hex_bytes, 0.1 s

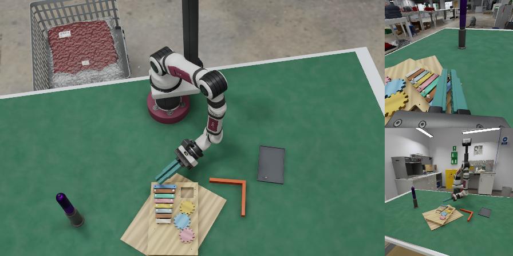R -124 1422 617, -76 30 -57, -55 15 82, 6. Camera 1504, -1 87 50, 100 1 0

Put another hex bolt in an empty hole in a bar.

7C981883680B8067A3FFF
